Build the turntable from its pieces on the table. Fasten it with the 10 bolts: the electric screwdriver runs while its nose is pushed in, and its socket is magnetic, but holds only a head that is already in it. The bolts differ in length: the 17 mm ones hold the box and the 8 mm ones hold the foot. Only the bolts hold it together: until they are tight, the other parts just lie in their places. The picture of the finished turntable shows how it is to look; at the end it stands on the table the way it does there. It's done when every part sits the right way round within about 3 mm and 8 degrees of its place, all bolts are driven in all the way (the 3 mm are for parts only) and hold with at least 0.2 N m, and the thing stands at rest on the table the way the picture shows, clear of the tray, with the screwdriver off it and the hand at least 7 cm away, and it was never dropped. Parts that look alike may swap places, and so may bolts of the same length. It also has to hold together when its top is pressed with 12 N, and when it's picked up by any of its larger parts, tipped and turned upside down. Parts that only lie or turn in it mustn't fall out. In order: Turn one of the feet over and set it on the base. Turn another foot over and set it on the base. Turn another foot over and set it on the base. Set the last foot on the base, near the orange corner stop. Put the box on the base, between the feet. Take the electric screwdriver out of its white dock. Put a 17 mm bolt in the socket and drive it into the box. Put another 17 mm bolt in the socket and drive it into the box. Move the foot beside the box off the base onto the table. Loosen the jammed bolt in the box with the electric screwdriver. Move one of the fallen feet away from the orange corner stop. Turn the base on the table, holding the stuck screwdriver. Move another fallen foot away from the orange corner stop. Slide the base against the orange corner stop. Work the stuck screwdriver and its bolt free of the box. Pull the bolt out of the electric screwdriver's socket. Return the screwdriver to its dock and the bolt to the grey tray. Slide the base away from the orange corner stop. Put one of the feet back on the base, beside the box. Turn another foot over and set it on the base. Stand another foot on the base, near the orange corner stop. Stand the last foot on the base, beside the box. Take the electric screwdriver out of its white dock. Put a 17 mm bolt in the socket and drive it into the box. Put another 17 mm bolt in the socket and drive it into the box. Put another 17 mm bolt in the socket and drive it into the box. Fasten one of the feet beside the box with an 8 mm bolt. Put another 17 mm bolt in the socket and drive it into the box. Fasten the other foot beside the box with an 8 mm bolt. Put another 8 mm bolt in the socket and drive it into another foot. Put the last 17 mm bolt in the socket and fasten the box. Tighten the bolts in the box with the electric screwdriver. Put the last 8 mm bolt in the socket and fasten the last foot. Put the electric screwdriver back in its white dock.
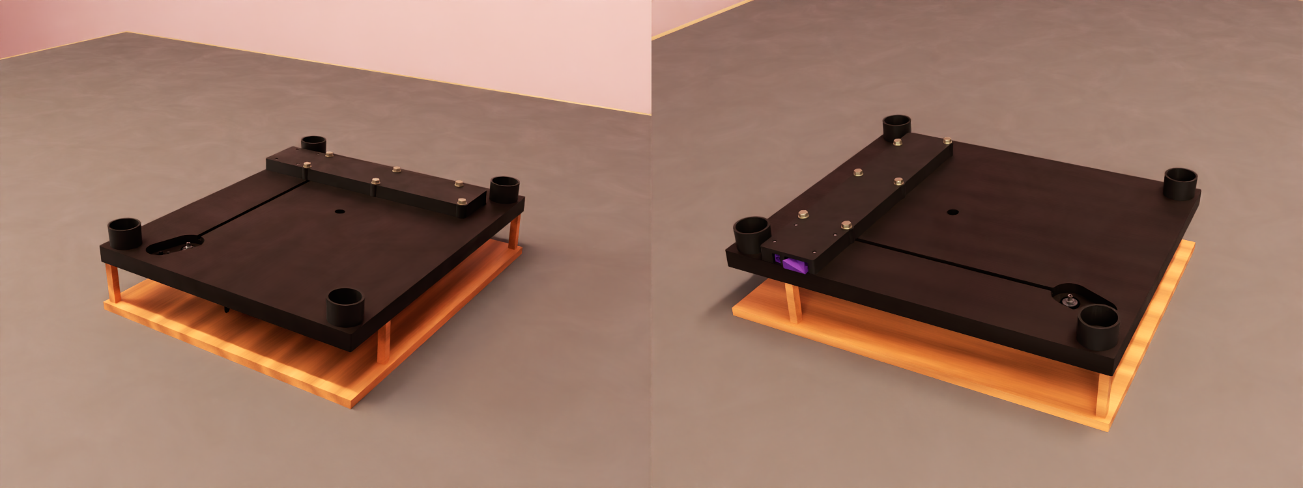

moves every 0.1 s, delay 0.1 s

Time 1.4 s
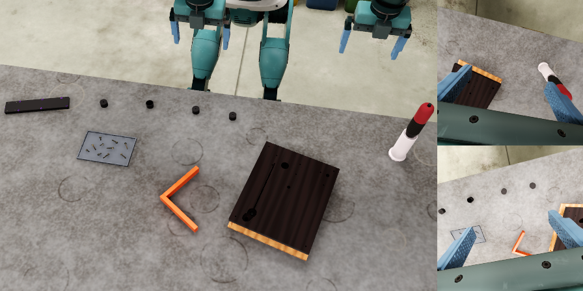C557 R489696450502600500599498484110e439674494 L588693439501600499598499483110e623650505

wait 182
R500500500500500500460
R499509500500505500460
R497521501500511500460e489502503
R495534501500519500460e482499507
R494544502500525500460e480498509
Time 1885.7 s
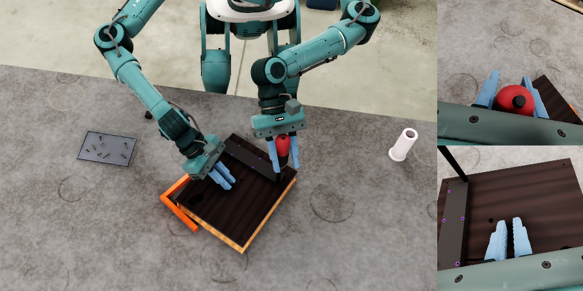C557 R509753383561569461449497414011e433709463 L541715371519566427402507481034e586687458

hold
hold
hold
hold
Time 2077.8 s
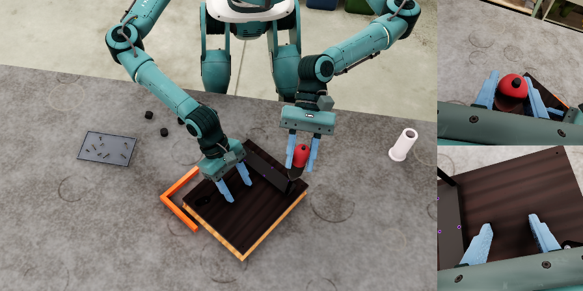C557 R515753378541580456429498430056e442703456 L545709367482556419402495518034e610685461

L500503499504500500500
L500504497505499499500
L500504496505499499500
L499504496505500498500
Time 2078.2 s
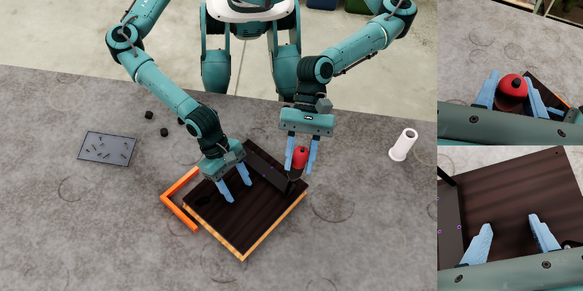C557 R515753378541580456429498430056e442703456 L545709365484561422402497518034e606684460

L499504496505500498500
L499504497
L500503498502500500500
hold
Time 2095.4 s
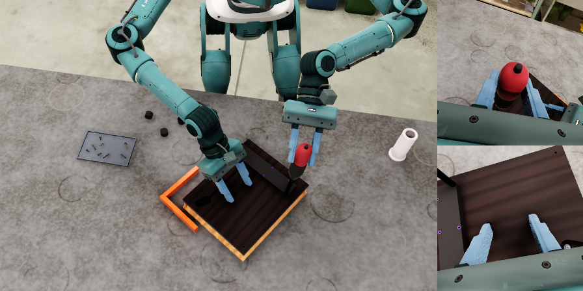C557 R516753378541580456428498430056e442704456 L547709371482554418402494518034e615686462

L499501502
L500502499502500499500
L500502496505500499500
L501502496506500499500
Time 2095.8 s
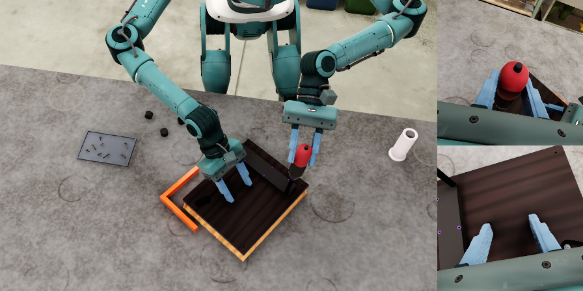C557 R516753378541580456428498430056e442704456 L547709370482556419402494518034e613685462

L502502496507501500500
L501502497
L500502499502500499516
hold
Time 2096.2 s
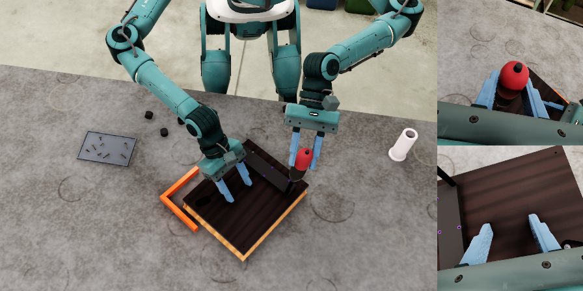C557 R516753378541580456428498430056e442704456 L547709369481561423402493519034e612685462

hold
L500501498
hold
hold
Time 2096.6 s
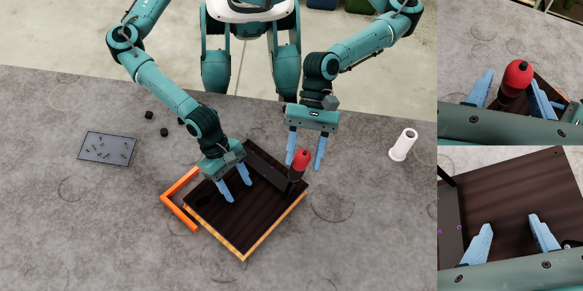C557 R516753378541580456428498430056e442704456 L548709369482561423402493518050e612684462

L499502497
L498503494
L498503490
L498503489
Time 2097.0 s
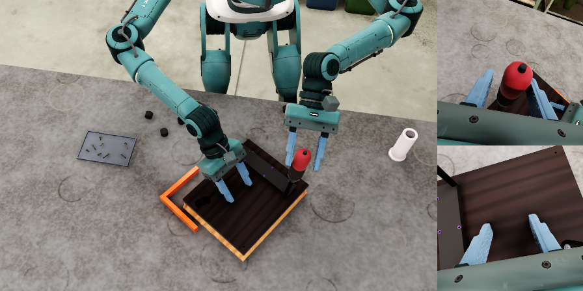C557 R516753378541580456428498430056e442704456 L547709368482561423402494518050e610684461

L498503490
hold
L500502496
L500502498500500500460
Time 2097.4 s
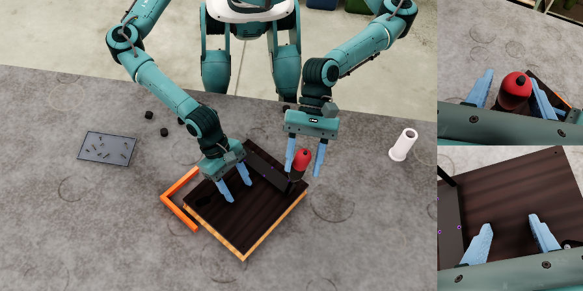C557 R515753378541580456428498430056e442704456 L547710365482561423402493518050e608685461

L499502498
hold
hold
hold
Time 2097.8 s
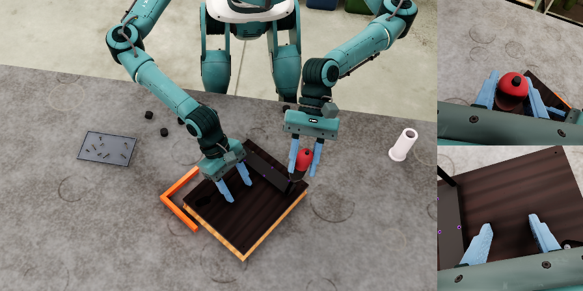C557 R515753378541580456428498430056e442704456 L547710365482561423402493518034e608685461

hold
hold
hold
hold
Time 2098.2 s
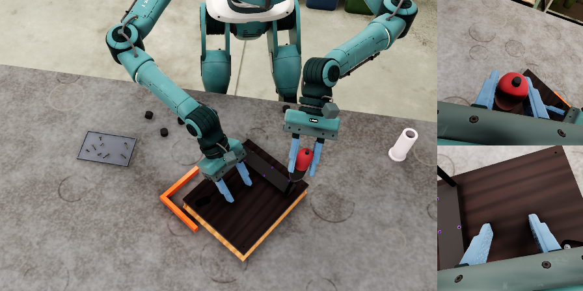C557 R515753378541580456428498430056e442704456 L547710365481562424402493518034e608685461

hold
L500501497
hold
hold
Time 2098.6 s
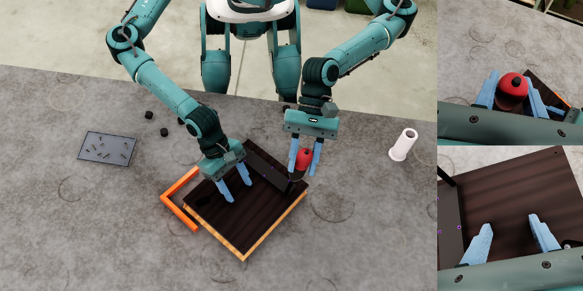C557 R515753378541580456428498430056e442704456 L547710365481562424402493518034e608685461

hold
hold
hold
hold
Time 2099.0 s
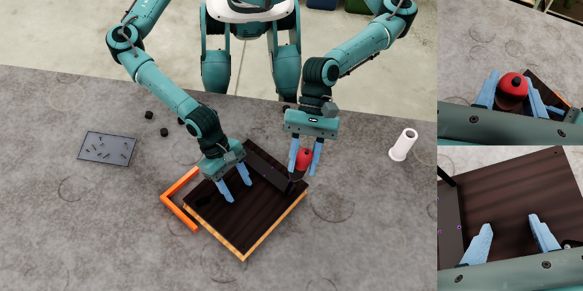C557 R515753378541580456428498430056e442704456 L547710365481562424402493518034e608685461

hold
hold
hold
L500502497499500500500
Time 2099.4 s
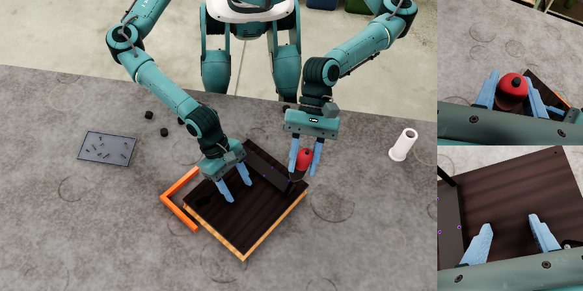C557 R515753378541580456428498430056e442704456 L547709365482562424402493518033e608684461

hold
hold
hold
hold
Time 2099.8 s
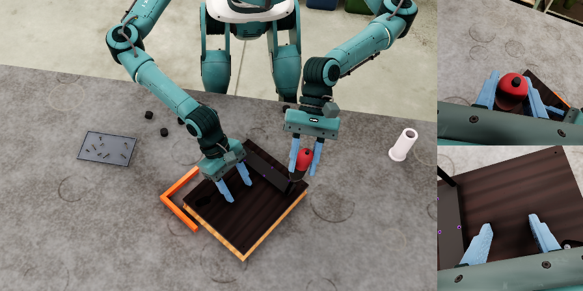C557 R515753378541580456428498430056e442704456 L547709365481562424402492518034e608684461

hold
L500503497
hold
hold
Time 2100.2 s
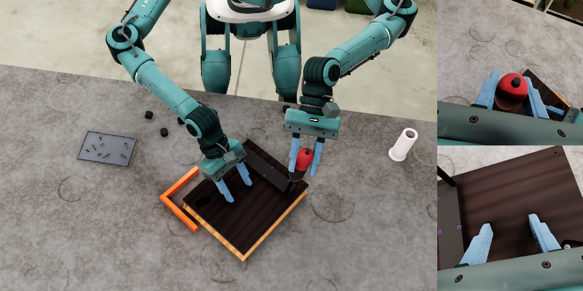C557 R515753378541580456428498430056e442704456 L547709365481562424402492518034e608684461

hold
hold
L501503498
L502503500
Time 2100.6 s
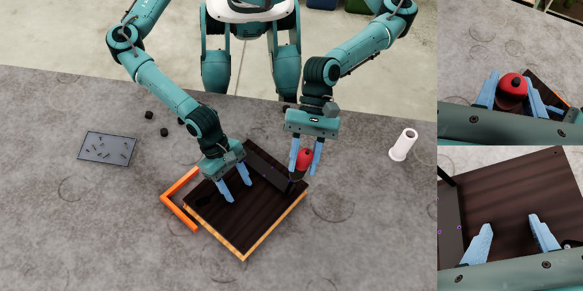C557 R515753378541580456428498430056e442704456 L547709365481562424402493518034e608684461

L503503501
L503503502498500500500
L504503503498499500500
L505503504498499500500
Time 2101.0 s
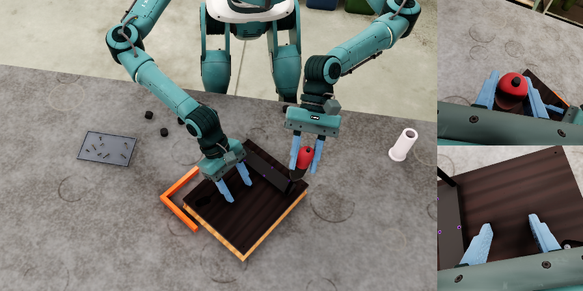C557 R515753378541580456428498430056e442704456 L548709367480561423402491518034e612685461

L503503504
L503503502498500499500
L502503502
L502503502499499500500
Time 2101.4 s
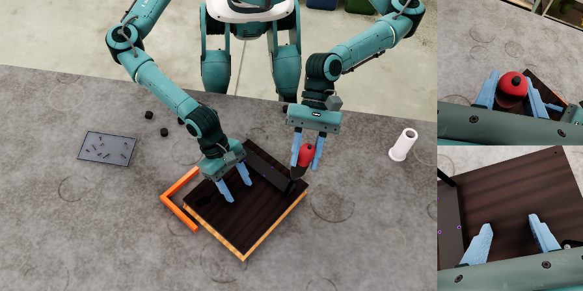C557 R515753378541580456428498430056e442704456 L548709369480559421402491518034e614686462

L501503502498499499500
L501503502498500499500
L501502502498500499500
L501502503
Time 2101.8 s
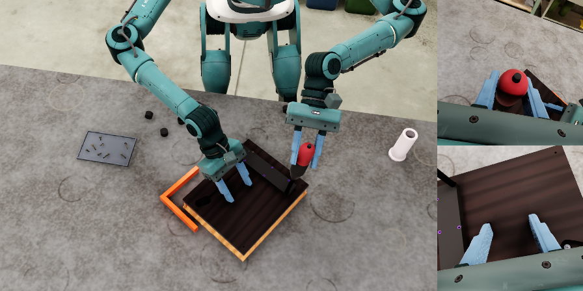C557 R515753378541580456428498430056e442704456 L548709369480557421402491518034e615686462

L500502504497499499500
L500503504
L499502504497500498500
L499502504
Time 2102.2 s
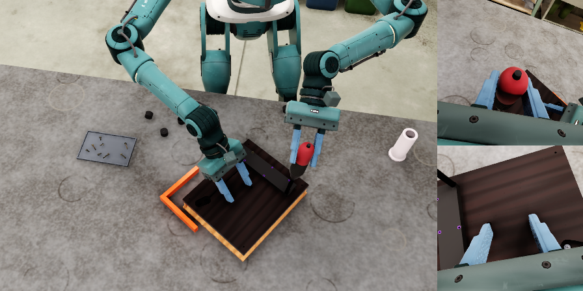C557 R515753378541580456428498430056e442704456 L548709370481556419402492518034e615686463

L498502504498500498500
L498502504498500498500
L497503504498500498500
L496502504497500497500
